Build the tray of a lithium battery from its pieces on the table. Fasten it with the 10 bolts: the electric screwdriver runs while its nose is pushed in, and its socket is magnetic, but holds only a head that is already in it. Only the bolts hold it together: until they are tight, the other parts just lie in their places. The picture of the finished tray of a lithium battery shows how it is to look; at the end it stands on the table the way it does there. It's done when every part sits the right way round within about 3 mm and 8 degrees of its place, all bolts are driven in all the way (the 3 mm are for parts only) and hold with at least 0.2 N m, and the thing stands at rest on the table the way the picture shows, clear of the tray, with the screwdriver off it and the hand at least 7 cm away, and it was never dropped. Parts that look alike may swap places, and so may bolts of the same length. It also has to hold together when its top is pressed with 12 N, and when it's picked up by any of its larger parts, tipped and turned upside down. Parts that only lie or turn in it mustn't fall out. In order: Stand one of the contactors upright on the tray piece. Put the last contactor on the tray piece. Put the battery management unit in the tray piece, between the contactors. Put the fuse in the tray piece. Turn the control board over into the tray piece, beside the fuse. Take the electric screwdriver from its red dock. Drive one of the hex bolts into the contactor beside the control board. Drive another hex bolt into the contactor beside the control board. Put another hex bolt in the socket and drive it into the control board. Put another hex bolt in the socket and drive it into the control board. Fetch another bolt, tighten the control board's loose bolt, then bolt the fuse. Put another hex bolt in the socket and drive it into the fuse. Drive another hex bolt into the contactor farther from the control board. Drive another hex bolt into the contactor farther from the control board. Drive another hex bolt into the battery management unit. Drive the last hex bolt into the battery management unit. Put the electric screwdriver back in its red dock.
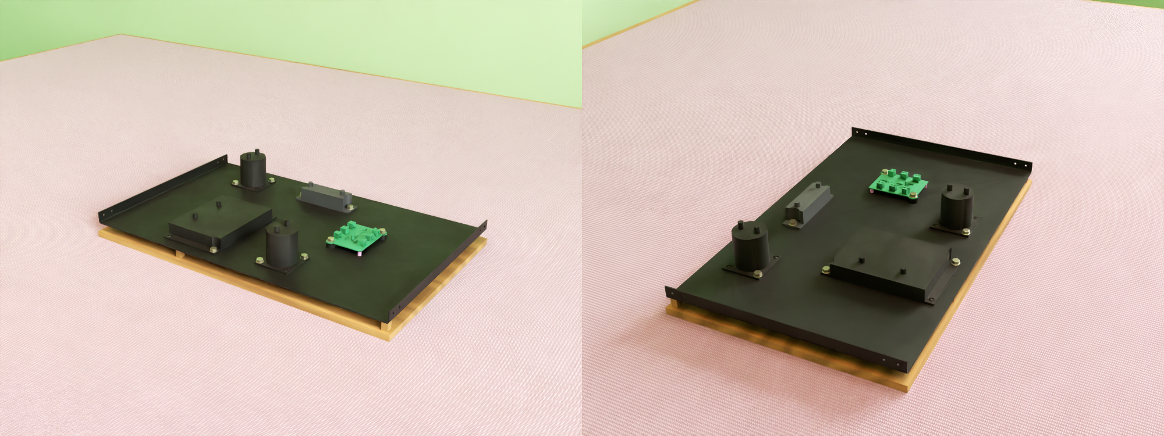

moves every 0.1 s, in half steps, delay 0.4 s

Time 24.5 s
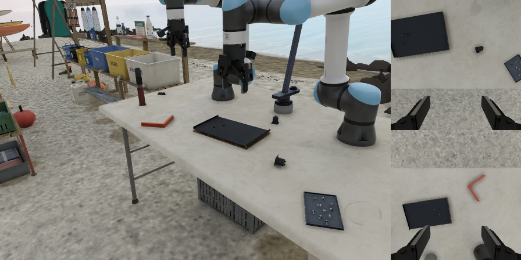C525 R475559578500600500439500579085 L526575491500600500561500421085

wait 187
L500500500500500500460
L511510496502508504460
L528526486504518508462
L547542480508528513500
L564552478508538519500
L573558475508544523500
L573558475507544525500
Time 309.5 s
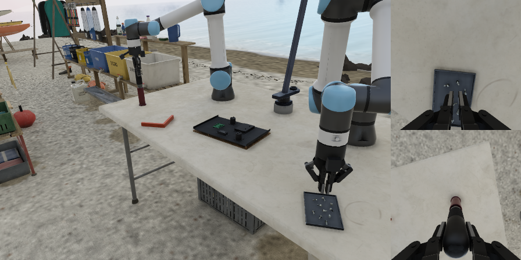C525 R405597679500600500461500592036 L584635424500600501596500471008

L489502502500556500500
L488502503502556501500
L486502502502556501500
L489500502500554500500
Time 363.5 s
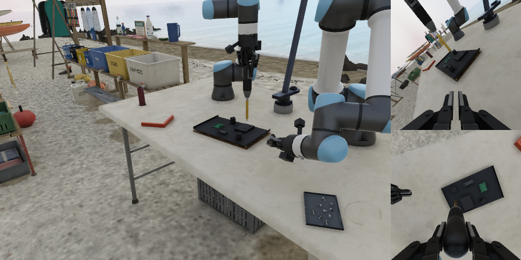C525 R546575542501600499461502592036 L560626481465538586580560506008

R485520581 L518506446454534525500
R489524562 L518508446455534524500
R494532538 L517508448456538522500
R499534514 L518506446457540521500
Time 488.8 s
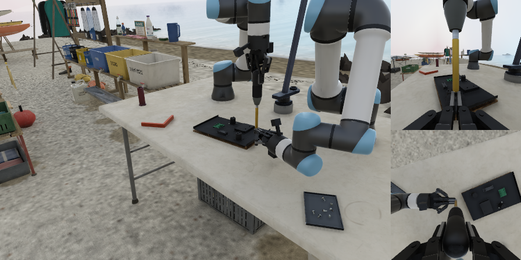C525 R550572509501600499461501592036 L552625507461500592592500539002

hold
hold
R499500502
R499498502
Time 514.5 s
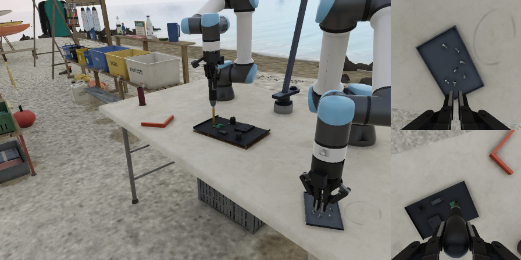C525 R511592567500600500461500592036 L575635406500600501572501430008

hold
hold
R500498500
hold
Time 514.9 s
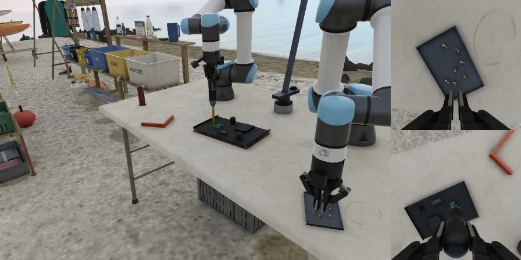C525 R511592567500600500461500592036 L575635406500600501572501430008

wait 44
R501498498
R502498497
hold
hold
hold
R499498502
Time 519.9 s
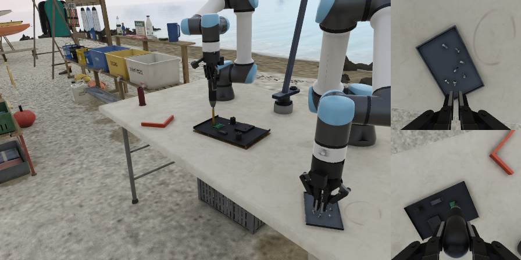C525 R511593567500600500461500592036 L575635406500600501572501430008

hold
hold
hold
hold
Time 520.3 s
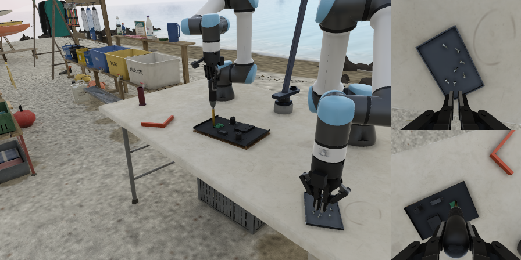C525 R511593567500600501461499592036 L575635406500600501572501430008

hold
hold
hold
hold
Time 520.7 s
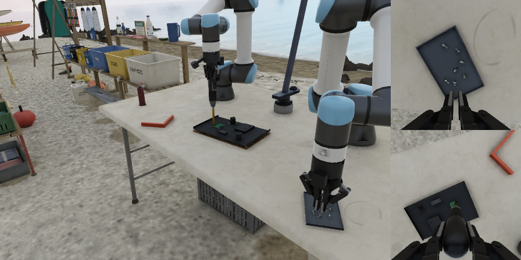C525 R511593567500600500461500592036 L575635406500600501572501430008

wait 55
R500500500
R500502500
R500506500
R500508500
R502508501
hold
R500506500
R500506500
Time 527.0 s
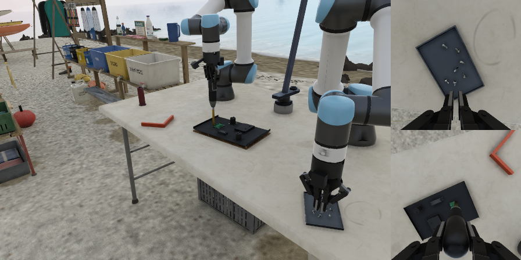C525 R511593567500600500461500592036 L575635406500600501572501430008

hold
hold
hold
hold
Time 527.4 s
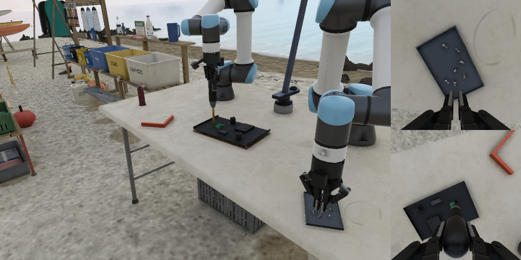C525 R511593567500600500461500592036 L575635406500600501572501430008

hold
hold
hold
hold
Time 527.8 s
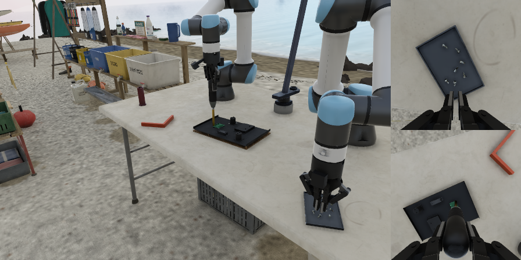C525 R511593567500600500461500592036 L575635406500600501572501430008

R500502500
R500500500
R500498500
hold
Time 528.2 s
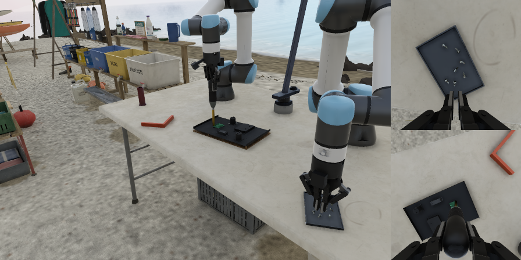C525 R511594567500600500461500592036 L575635406500600501572501430008

R500498500
hold
hold
hold
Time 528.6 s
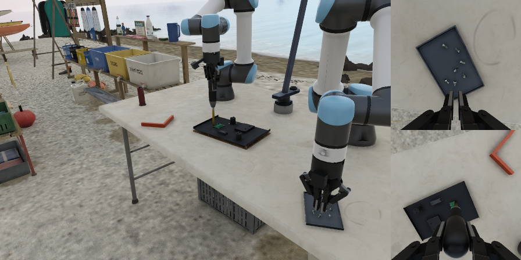C525 R511593567500600500461500592036 L575635406500600501572501430008

hold
hold
hold
hold
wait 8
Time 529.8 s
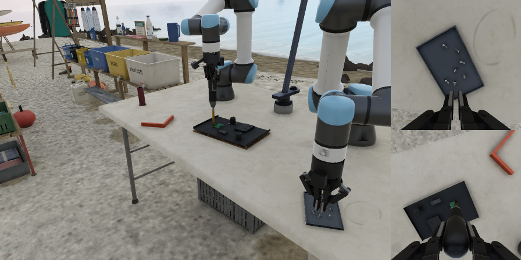C525 R511593567500600500461500592036 L575635406500600501572501430008

hold
hold
hold
hold
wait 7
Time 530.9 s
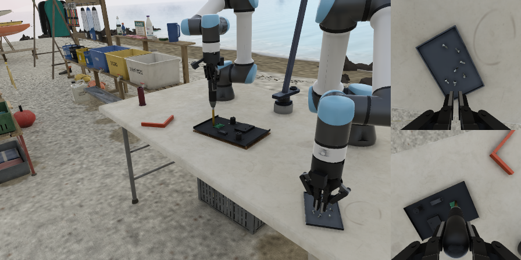C525 R511593567500600500461500592036 L575635406500600501572501430008

hold
hold
hold
hold
